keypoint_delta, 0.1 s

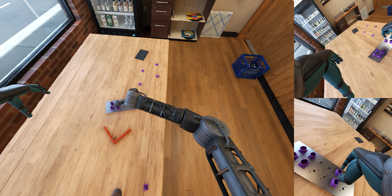R -98 623 337, 0 100 1, -14 -1 99, 11, tips 15 28 125, 15 65 126, 6 43 74, -10 40 66. L -493 408 203, 0 100 0, -14 0 -99, 96, tips 15 12 123, 21 -106 124, 4 -106 125, -13 -107 122. Base. Head 8 61. Camera 693, 0 87 49, 100 0 0

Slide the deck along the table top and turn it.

R501503499501500497499500505t500500500i500500499m500500500r500500500 B500500500
